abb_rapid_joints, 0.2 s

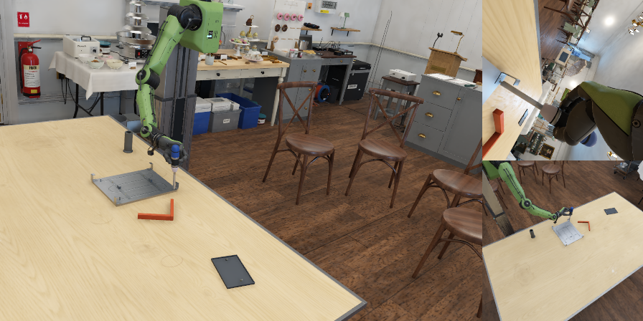R joints -2 34 48 37 -49, 491 -516 908, 76 -63 -16, 64 76 4, 23, tips 16 29 124, 24 67 125, 7 67 124, -11 43 56. Torso joints 871. Base. Camera 1656 -1620 1657, -55 73 -40, 75 65 15
MoveAbsJ [-1.9,33.7,48.4,37.0,-48.6], vmax, fine, tool0;
g_MoveTo 23.3;
Set_thumb [16.3,28.5,123.6];
Set_index [23.9,66.8,125.0];
Set_middle [7.1,66.8,124.4];
Set_ring [-10.6,43.5,55.8];
Set_torso [871.0];
Set_base [0.0,0.0,0.0];

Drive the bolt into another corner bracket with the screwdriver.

MoveAbsJ [-1.7,33.4,46.9,40.1,-49.4], vmax, fine, tool0;
g_MoveTo 8.3;
Set_thumb [17.4,53.6,114.5];
Set_index [22.0,52.6,120.5];
Set_middle [6.0,55.1,120.4];
Set_ring [-10.8,42.7,55.8];
Set_base [0.1,0.0,0.0];
